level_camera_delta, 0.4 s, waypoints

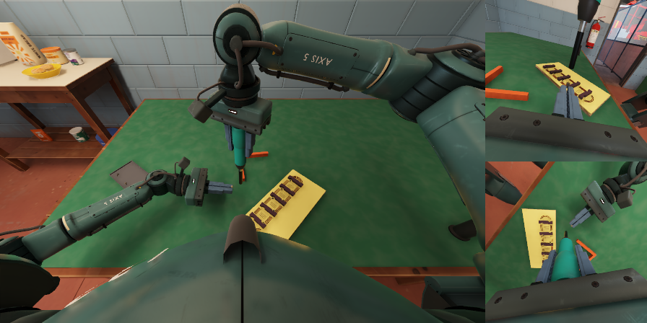R -5 257 276, 0 100 1, -87 0 50, 35. L -43 434 276, 99 16 0, 0 0 -100, 2. Base. Head 0 48. Camera 516, 0 74 67, 100 0 0

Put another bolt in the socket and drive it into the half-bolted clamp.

R500499500500500501466 L530504500500500500501 B500500500 E499500
